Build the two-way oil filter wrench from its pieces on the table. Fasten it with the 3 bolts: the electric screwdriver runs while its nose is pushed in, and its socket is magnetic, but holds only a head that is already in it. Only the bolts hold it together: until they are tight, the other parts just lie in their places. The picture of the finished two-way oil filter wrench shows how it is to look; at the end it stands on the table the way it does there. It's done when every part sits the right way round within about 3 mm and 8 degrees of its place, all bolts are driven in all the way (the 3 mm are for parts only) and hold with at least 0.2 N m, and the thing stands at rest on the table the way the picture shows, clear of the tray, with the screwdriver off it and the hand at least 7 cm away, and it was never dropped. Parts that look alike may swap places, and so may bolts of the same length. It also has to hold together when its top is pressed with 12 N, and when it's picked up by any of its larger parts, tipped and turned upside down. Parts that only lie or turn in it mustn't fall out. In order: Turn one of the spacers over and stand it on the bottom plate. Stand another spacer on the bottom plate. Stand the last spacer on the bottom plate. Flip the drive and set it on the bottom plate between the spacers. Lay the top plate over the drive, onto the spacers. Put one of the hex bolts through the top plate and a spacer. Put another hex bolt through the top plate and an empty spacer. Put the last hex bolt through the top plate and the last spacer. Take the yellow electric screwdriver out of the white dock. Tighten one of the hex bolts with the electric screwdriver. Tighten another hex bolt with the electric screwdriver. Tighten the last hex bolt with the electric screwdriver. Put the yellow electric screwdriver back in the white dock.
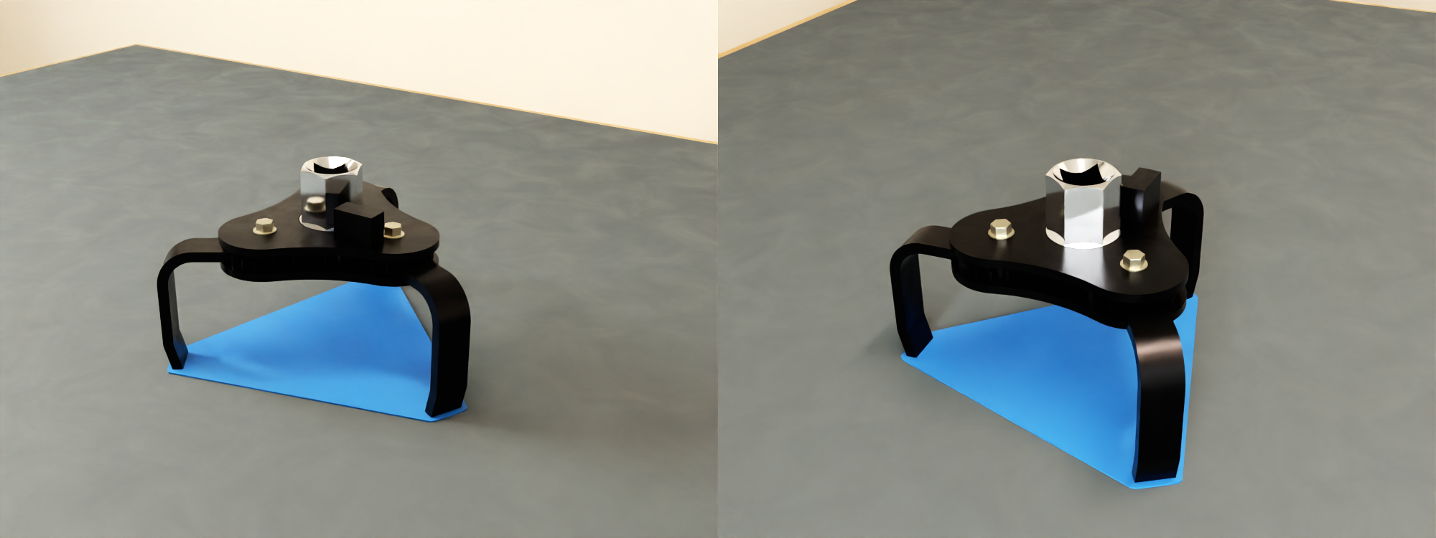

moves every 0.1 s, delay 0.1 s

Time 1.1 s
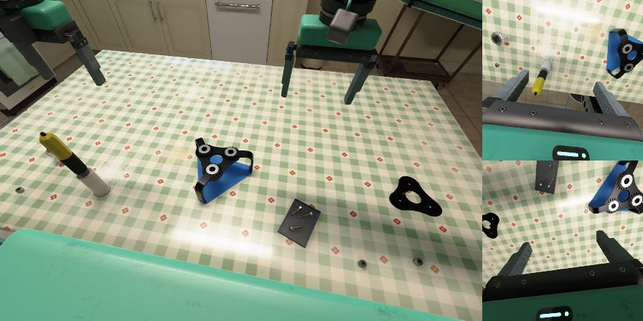C552 R540563340500600499402500519110e623526302 L418561352500600500598500481110e361506277 E511552

R501499499 L501499499
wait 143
E501497
E507487
E514475
E515473
hold
hold
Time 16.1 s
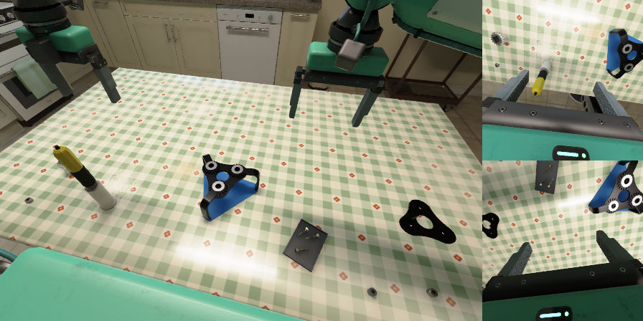C547 R545565337500600499403500524110e627528295 L424563355500600500597500476110e364508284 E514547

hold
hold
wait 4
R501498498 L500497498
R501494498 L500493498
R501489498e500490501 L501488498e501488502
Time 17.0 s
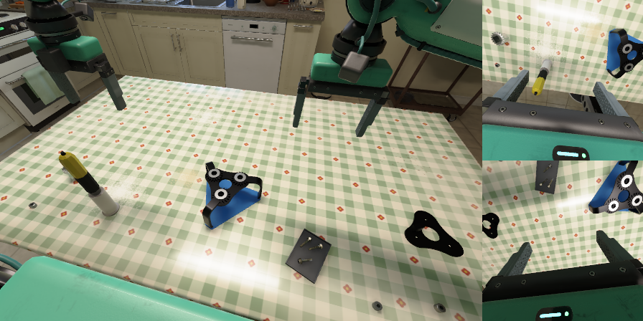C546 R546564336500600499403500524110e627528294 L424562355500600500597500476110e364508284 E514546

R500484499e500483501 L501483499e501481503
R500479499e500479501 L501479499e501476503
R501476499e500478501 L501476498e501475502
R501472499e500473501 L501472498e501471502
R501468498e500469501 L501467499e501467502
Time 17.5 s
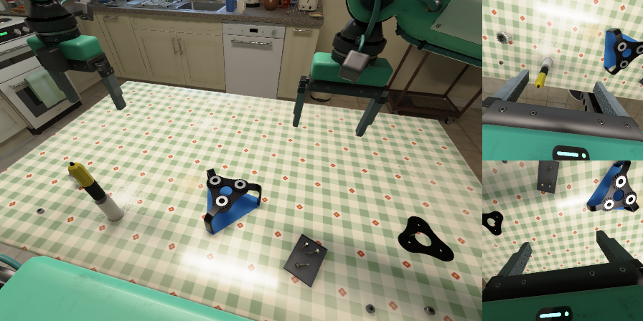C546 R546564336500600499403500524110e627527293 L425562355500600500597500476110e364508284 E514546

R501466498e500466502 L500465498e500464503
R501463498e501464503 L500462498e499460504
R500461499e501462504 L501461499e497457505
R500460499e502460505 L501460499e496455507
R501461499e504459507 L501460498e493453508
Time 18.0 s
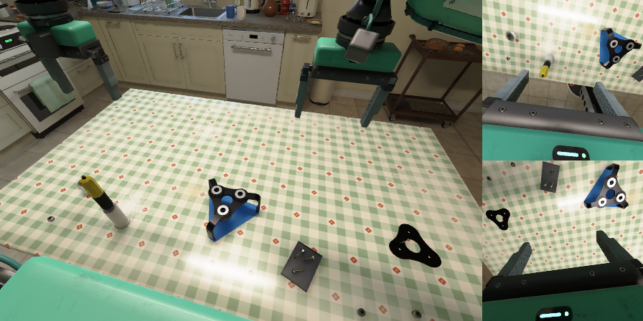C546 R546558336500600499403500524110e626522292 L425555355500600499597500476110e367503282 E514546

R501461498e505458508 L500461498e491451510
R501462498e506459510 L501462498e488450511
R501464498e507460512 L501464498e486450513
R501468499e508462513 L501466498e484451514
R501470499e509463514 L501470498e483452515
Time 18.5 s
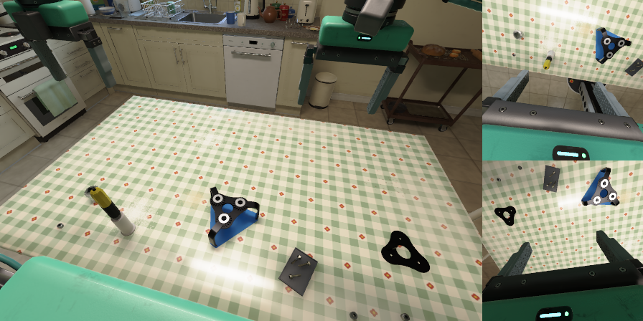C546 R546551336500600499403500524110e624517290 L425549355500600499597500476110e369499281 E514546

R501474498e510467516 L500474498e481454516
R501478498e511471516 L500478498e480458516
R501483498e511475516 L501482498e480463517
R501488499e510480516 L501487498e481468516
R501493499e509486515 L501493498e483474515
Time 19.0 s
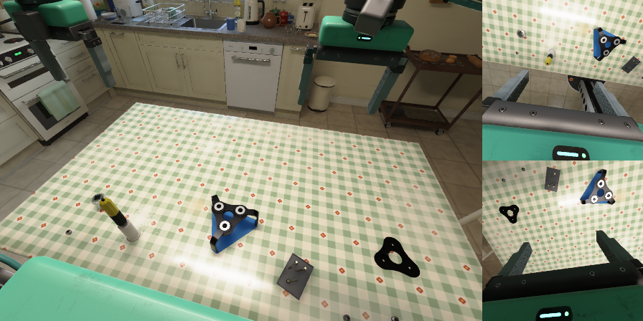C546 R546553336500600499403500524110e625518291 L425551355500600499597500476110e368501281 E514546

Re508492513 L500497499e485481514
Re507495511 Le487487512
Re505497508 Le491490509
hold
R501499498
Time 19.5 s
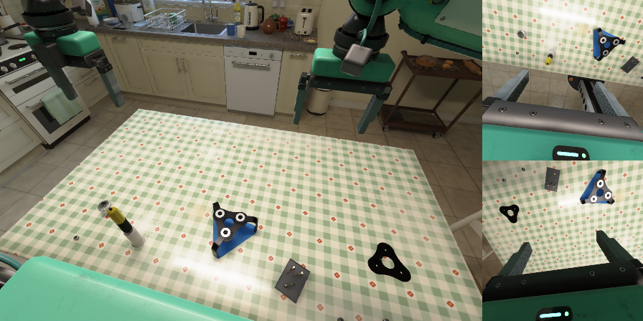C546 R546564336500600500403500524110e627527293 L425562355500600500597500476110e364507284 E514546

hold
L501497498
hold
hold
hold
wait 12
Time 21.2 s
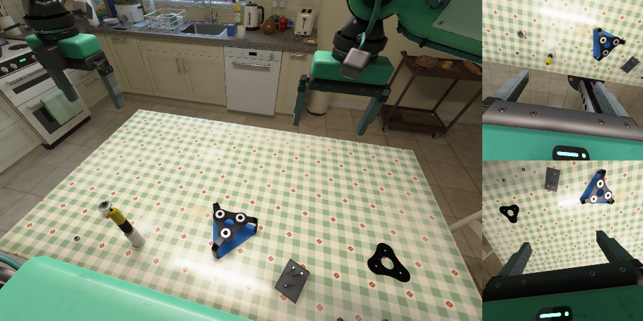C546 R546564336500600499403500524110e627527293 L424562355500600500597500476110e364507284 E514546

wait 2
R501499498500500500460 L501499498500500500460
R502502497500500500460 L499502497500500500460
R502507496500501500460 L497506496500500500460
R504518493500502500460 L491516494500499500460
R507530489500503500468 L485527492501498500468
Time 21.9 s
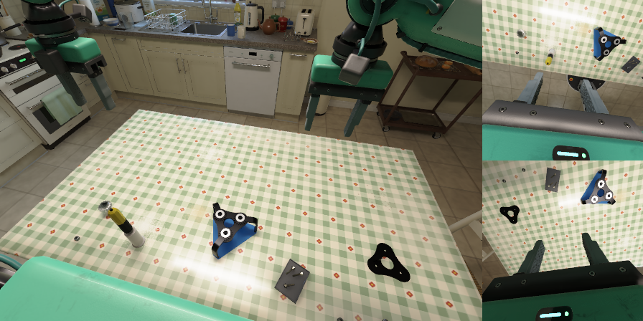C546 R546568335500600499403500526042e628529293 L423565354500600499597500476042e362510283 E514546

R510541485501504500500 L479538489500497500500
R511548483500505500500 L476544488500497500500
R511550483500506500500e516524492 L474547488500497501500
R510549485500506501500 L475546488e482544487
R510549485500505501500 L475545487500498501500e489522482
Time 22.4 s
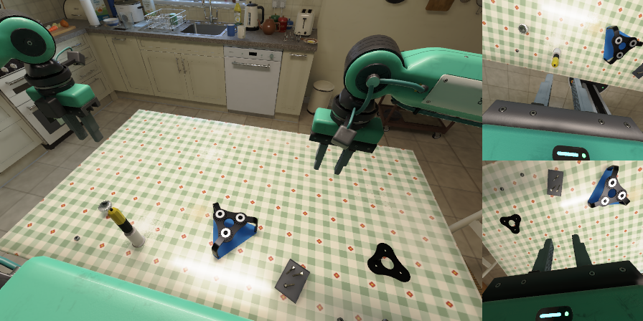C546 R551591328500600500406500534032e637540289 L410588349500600500598500481032e351533277 E514546

R511550483500505500500 L475545487500497500500e495498479
R512552482500505500500 L473546486500497501500
R512553482500506500500 L473548485500497501500
R511552483500506500500 L473549486500497500500
R511551484501506500500e509525490 L472548488500497500500
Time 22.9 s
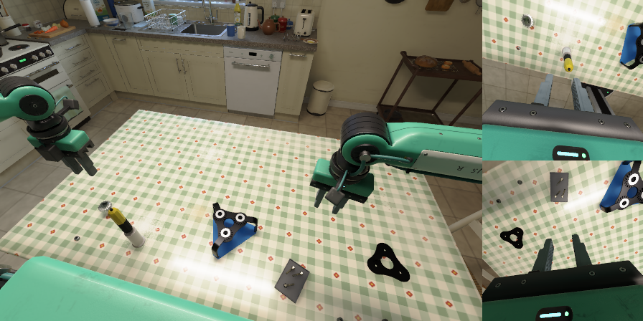C546 R556617320500600499410500543032e642552286 L398611344500600500599500485032e350530269 E514546

R510551483500505500500 L471547488500497501500e501498499
R510551482500505500500 L473547487500497501500
R510550480500505500500 L473547487501497500500
R511551477500506500500 L474549487500497500500
R511548474501506500500 L474548487500497500500
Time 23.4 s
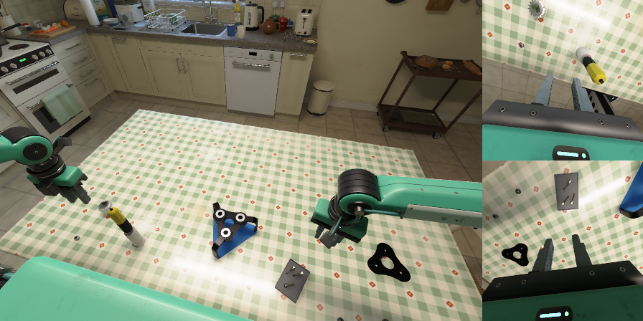C546 R562646310500600499415500552032e647568279 L382639337500600499600500491032e350529268 E514546

R510545470501506500500 L474548487
R509543465500506500500 L473548488501497501500
R509541462500506500500 L474547488501497501500
R509539460500505501500 L474547488500497501500
R509538459500505500500 L474547488500497500500
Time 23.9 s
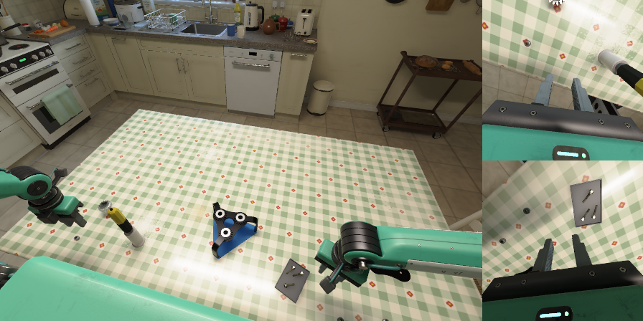C546 R566668293500600499421500561032e651582268 L368664332500600499600500496032e348539273 E514546

R509538459500505500500 L474547488500497500500
R508537459500505500500e504519477 L474545488
R508535461501505500500 L477541490501498501500
R507531465501505500500 L480536491501497501500
R506527472500504500500 L485529492
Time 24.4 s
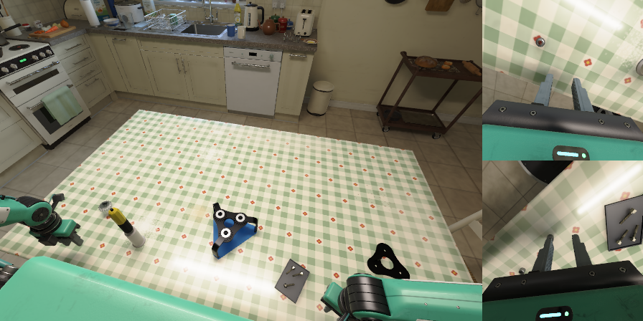C546 R570688273500600500427500568032e653593256 L355688327500600500600500501032e347554277 E514546

R504520481 L490521495500499500500
R503514489500501500500 L495514497
R502508494 L498508498
R501505497 L499503498
hold
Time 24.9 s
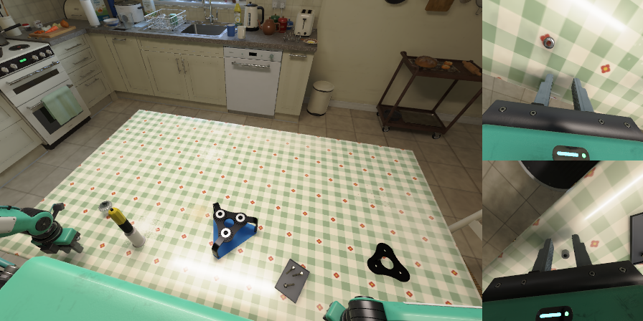C546 R571695267500600499428500570032e653597252 L352696325500600499600500501032e348560278 E514546

L500499499
hold
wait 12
R503500501
R507501505
R513503511
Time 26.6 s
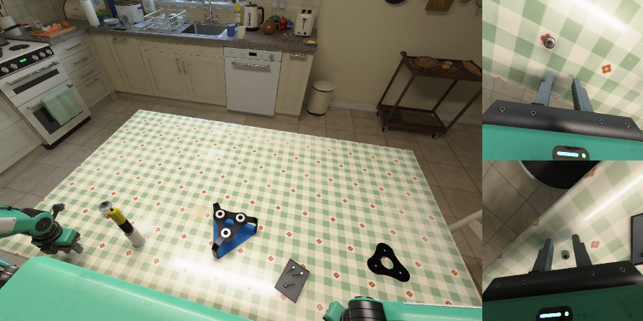C546 R572695268500600499428500570032e653596252 L352696325500600500600500501032e348560278 E514546

R518505515
R516507514
R511508509
R505507504
R502505500e499500504
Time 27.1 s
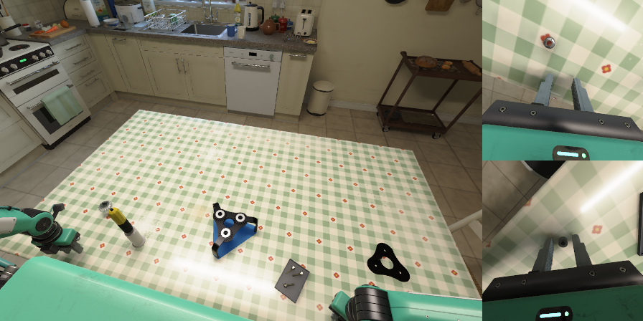C546 R579698274500600499428500570032e654594252 L352696325500600500600500501032e347560278 E514546

R500503499
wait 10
R501499499
hold
hold
hold
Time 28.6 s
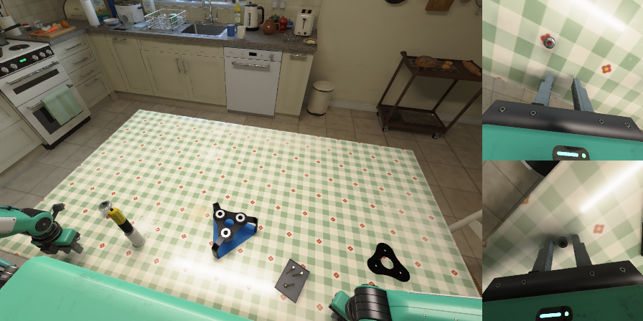C546 R579699275500600499428500570032e654594253 L352696325500600500600500501032e348560278 E514546

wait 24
R501500499500501501468
hold
R501500499500500500500
hold
hold
R500498499 L501497499
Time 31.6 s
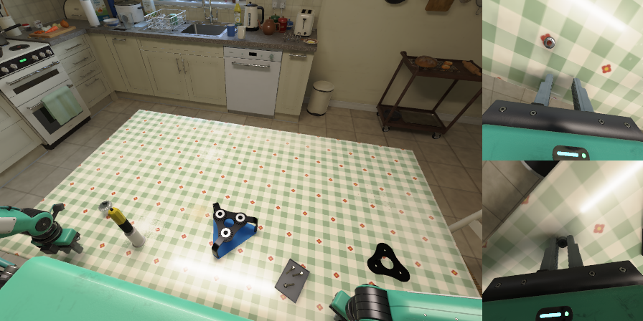C546 R579699275500600499429500570015e654594252 L352696325500600500600500501032e348560278 E514546

R500496499 L501495499
R499492501500500501500 L502490499
R497487503501500503500 L504484499500499499500
R492482509501501507500 L509476500500498497500
R487479514500502511500 L515470501500496495489
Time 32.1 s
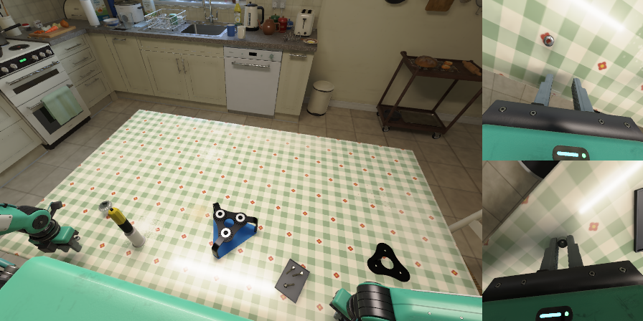C546 R577694276495600500429496570015e655591251 L354690325502600499600498503032e347555277 E514546

R481476522500502516500 L522464502500495493500
R475474528501503521500 L528459503499493491500
R471472533501504524500 L532455504498493489500
R468471535500504526500e501487509 L534452504498492488500
R467469537500503527500 L535451503498492488500
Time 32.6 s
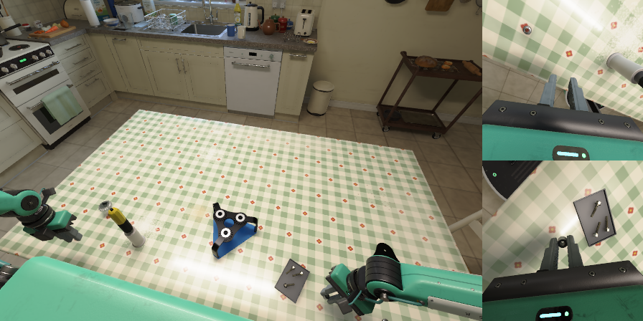C546 R564681291460592502439472574015e657584252 L368668328518598499597482515021e348539273 E514546

R467468538500503527500 L535451503497492488500
R467467537499503527500 L536452504497492487500
R467466537499503527500 L536452504497492487500
R468465536499503527500 L538455505497492487500
R469465535499503527500 L541458505496492487500
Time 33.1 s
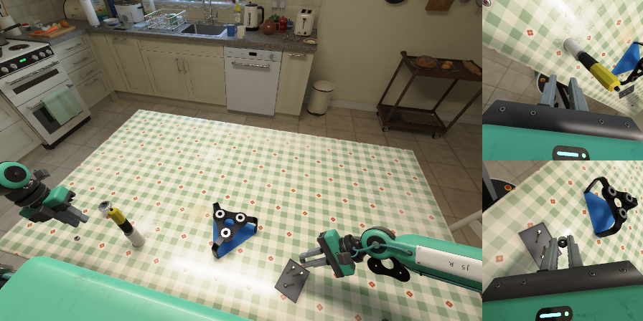C546 R547664311423563503462449577015e654588256 L386644330539592498588464530021e350528266 E514546

R469465535498503528500 L546463506495492487500
R470465536498502528500 L551470507495493487500
R470465536498502528500 L555479508495493487500
R471465536498502527500 L557486508495493487500
R472465536497501527500 L557491507494493487500
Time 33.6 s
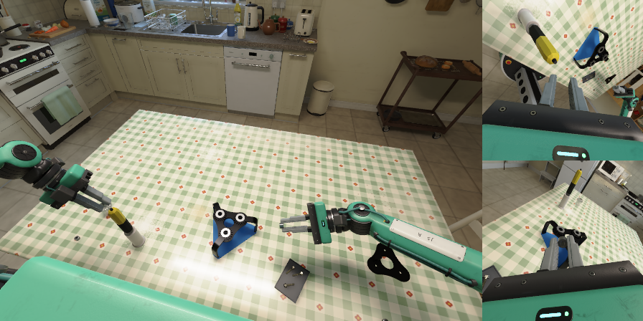C546 R531646331402520505492441580015e643608260 L412631334558581497573449545021e349532267 E514546

R472464535497500527500 L558494507494493487500
R475466533498500525500e461532519 L558496508494493488500
R479470529498501522500 L559497507494494488500
R485478521498500517500 L559497508494494488500
R491486512499500511500 L558497508494495488500
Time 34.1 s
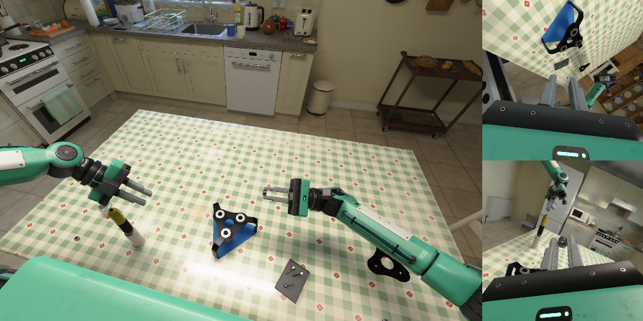C546 R520631347402480505515446583015e625624268 L443629338575566495556441559021e347551276 E514546

R496492505500500506500 L557496508494495488500
L558496508494495488500
L558496507493495489500
L558496508493495489500
L558497508493496488500
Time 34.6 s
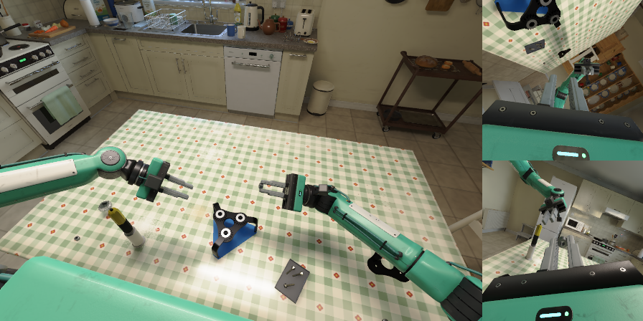C546 R518629349403475505518447583015e622626269 L472628343587549495538440571021e353580289 E514546

L558497508492496488500
L556498507492497489500
L554497507493497490500e533540526
L549499506494497491500
L543499505495498492500
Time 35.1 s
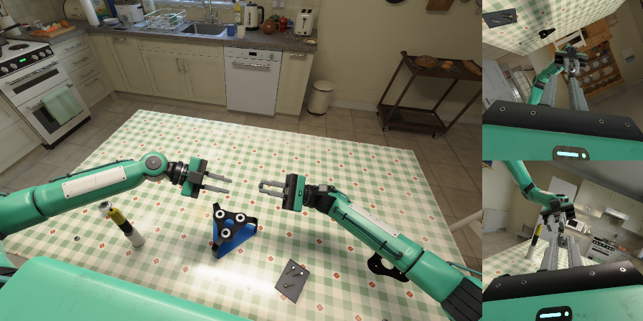C546 R518629349403475505518447583015e622626269 L500627347595531494523445580021e369603301 E514546

L535501503496498494500
R500499499 L528501501
L519502499499499499500
L511501499
L505501498500500500500
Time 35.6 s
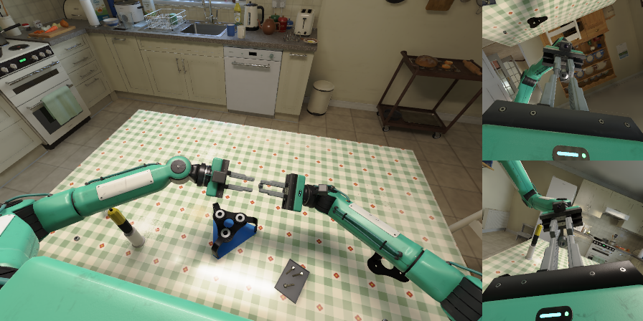C546 R518629349403475505518447583015e622626269 L513628348597525495518447583021e378610306 E514546

hold
hold
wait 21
L502499499
L504500499
L507500500
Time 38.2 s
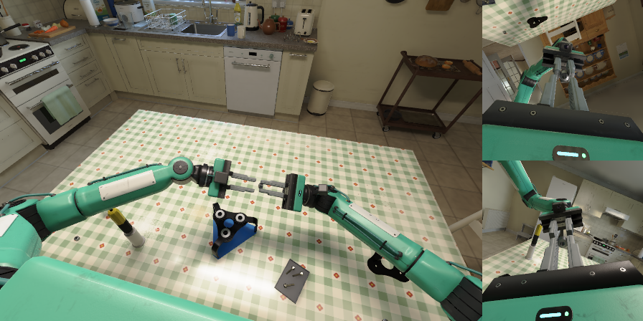C546 R518629349403475505518447583015e622626269 L514628348597525495518447583021e379611307 E514546

L509500500
L509501500
L508502499
L506501499
L504500499
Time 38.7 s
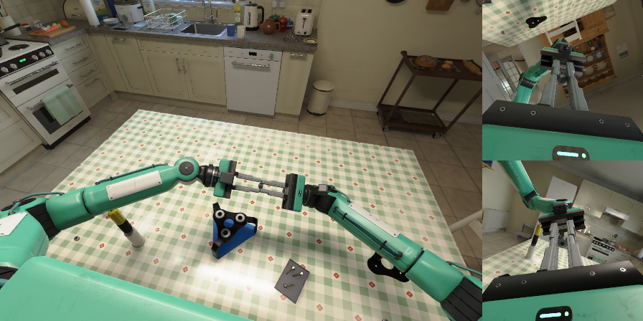C546 R518629349403475505518447583015e622626269 L518629349597525495518447583021e382612309 E514546

Le502499504
hold
hold
L501499499500500500479
hold
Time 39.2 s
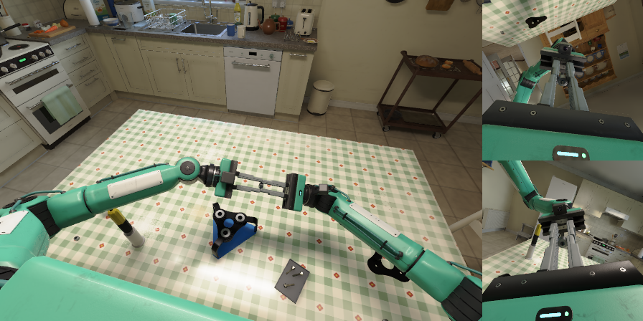C546 R519629349403475505518447583015e622625269 L518629349597525495518447583016e382611310 E514546

hold
hold
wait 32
R499499498500500500515
hold
hold
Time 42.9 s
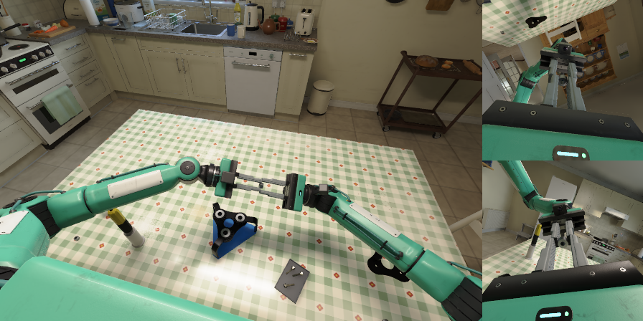C546 R519629349403475505518447583030e622625269 L519629349597525495518447583015e382612310 E514546

L501499498
R500499498
R503500498 L498499499
R509502497 L494500499501500501500
R518505496500500499500e509494495 L486504499501499505500
R526509493500500497500 L481511500501498511500
R531515486499500492500 L476522501502496518500
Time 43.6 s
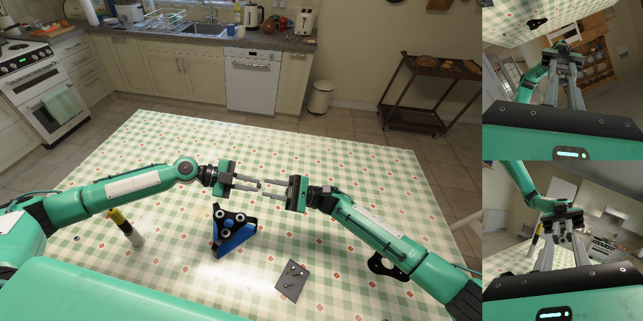C546 R523631348403476505518447583030e626624266 L515630349595529496520447583015e378607309 E514546

R533520478497500487505 L475531501504495524500
R534524471496500481500 L474537502505495528500
R534529465496499477497e540465479 L473540503506495531500
R535532462496499475500 L472542503506494532500
R535533461495500474500 L471541503507494532500
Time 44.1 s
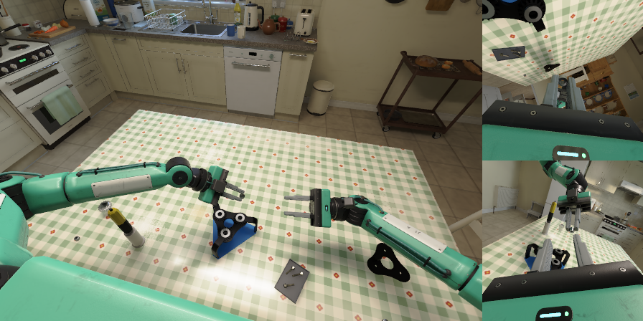C546 R540643335400506506502449586032e644609255 L501648351572569507536454581015e375596315 E514546

R535532460495501473500 L471539503508495531500
R535532460495501473500 L471537503508496530500
R536532460495501474500 L475534502507498526500
R536531461495501474500e518464485 L479529501505499522500
R537530461496502473500 L486523501504499515500
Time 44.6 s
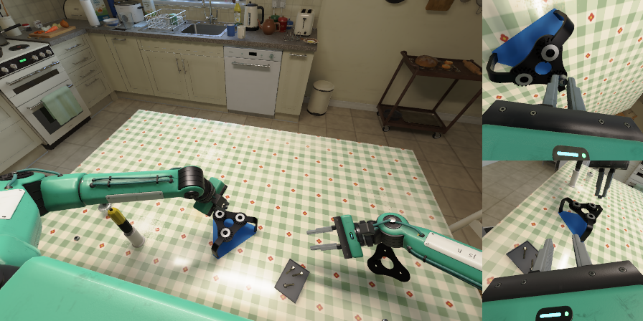C546 R558660314414551505482461591032e657590243 L487668353530593522551466578015e382600319 E514546

R537529461496502473500 L492516500503499509500e510505506
R537530460496502473500 L495510499
R537530461496502473500 L499504499500500502500
R538529460496503473500 L500502499
R539528460497503473500 L500500499
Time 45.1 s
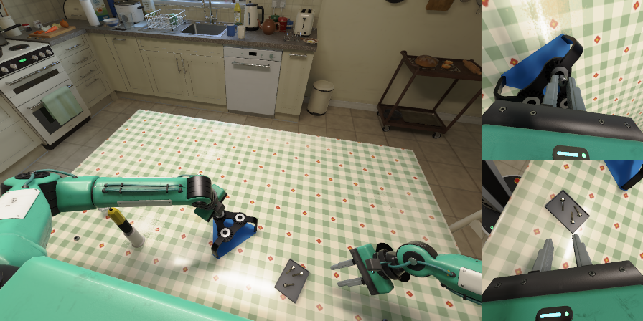C546 R578676294447585503472479594032e662579235 L484674353517595525555470578015e385602321 E514546

R539528461497503473500
R537527462497503474500
R533524467498503477500
R527520472499503481500e499506498
R519516481499502486500
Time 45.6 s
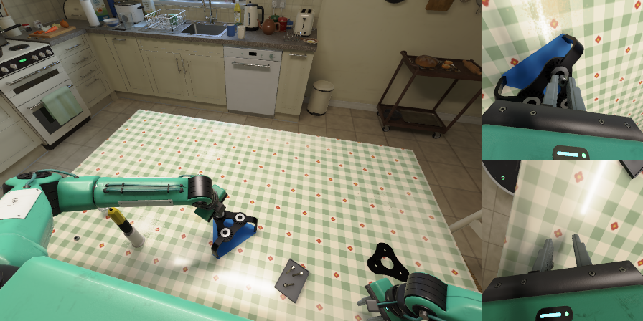C546 R596689276488599501472496596032e662580229 L484674353517595525555470578015e385602321 E514546

R512512488499501491500
R506509493
R503505497500500498500
R500502499
R499500499
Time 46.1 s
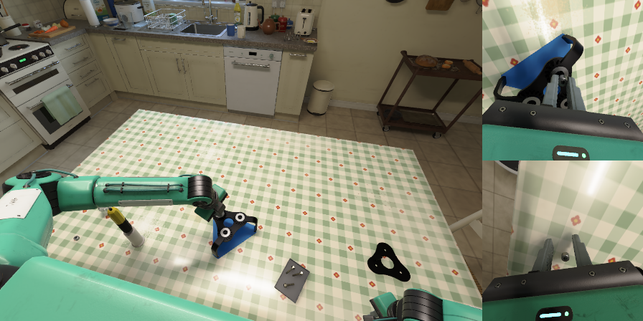C546 R601694271499600500473500596032e662582230 L484674353517595525555470578015e385602321 E514546

hold
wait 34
L498501499
L497503499
L497504499
L498503499
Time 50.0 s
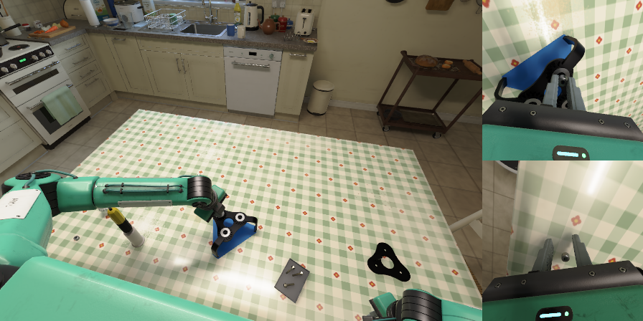C546 R601694271499600500473500596032e662582230 L483675353517595524555470578015e385602320 E514546

L499502499501500500500
L499502500
L499501499
L499501498
L499501498499500500500
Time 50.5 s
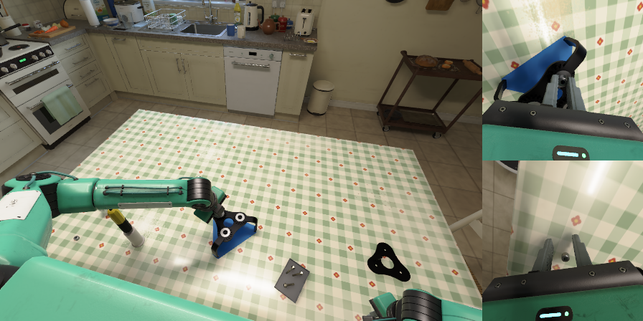C546 R601694271499600500473500596032e662582230 L483676353517595525555469578015e385602320 E514546

hold
L499501498497500502500
L499501498496500503500
L499501498495500504500
L499501498494500504500
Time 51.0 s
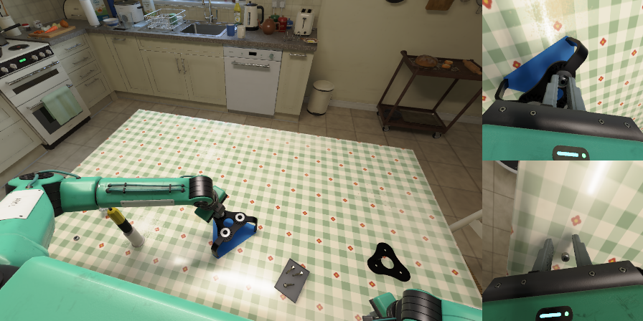C546 R601694271499600500473500596032e662582230 L483677353514597520556475579015e386602321 E514546

L499501498494500504500
L499502498495500504500
L499502498495500503500
L499502498495500503500
L499502498495500503500
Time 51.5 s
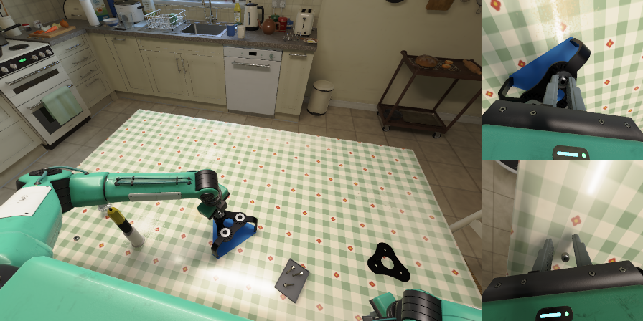C546 R601694271499600500473500596032e662582230 L483677353508599511557486581015e390602324 E514546

L499501498496500503500
L499501499495500503500
L499501499495500504500e510497507
L500501499495500504500
L500501499495501503500
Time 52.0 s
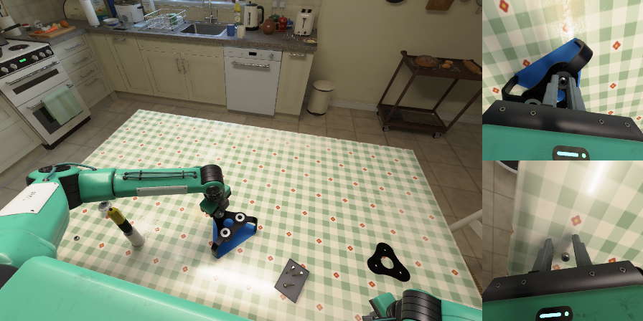C546 R601695271499600500473500596032e661582230 L483678353502600503557497582015e394602327 E514546

L500500499496500502500
L500500499499500501500
hold
hold
hold
hold
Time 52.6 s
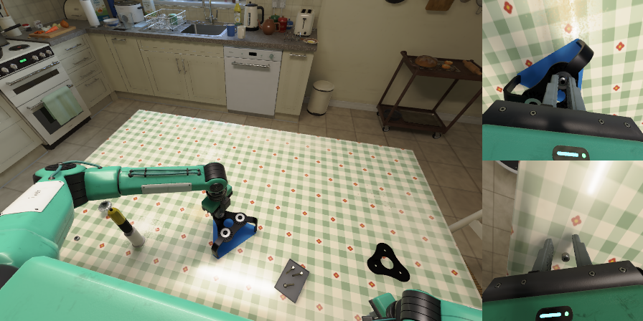C546 R601695271499600500473500596032e662582230 L483679353500600500558500582015e396602328 E514546

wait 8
L499500499500500500514
L499500499500500500513
hold
hold
L499499499
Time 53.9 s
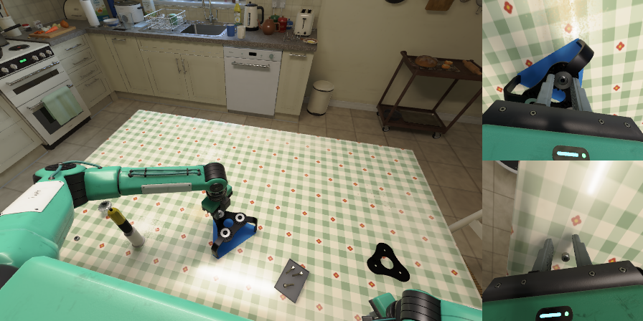C546 R601695271499600500473500596032e662582230 L483679353500600500558500582028e396602328 E514546

L499497499
L499494500
L500492500
L500493500
hold
L499498500
